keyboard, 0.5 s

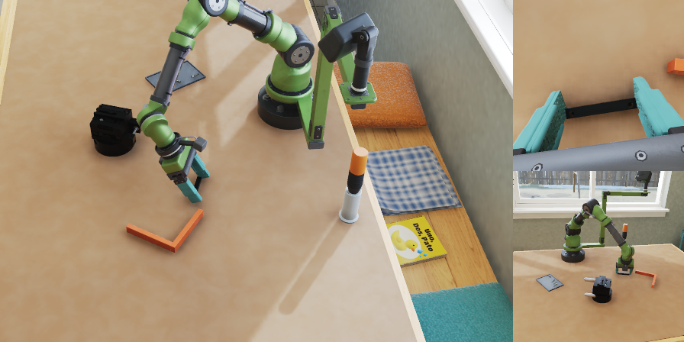R -84 1336 1297, 49 87 -9, -18 0 -98, 74. Camera 1354, 3 70 71, 100 -4 0

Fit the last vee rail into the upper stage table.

> a12 r45 w6 e5 x10
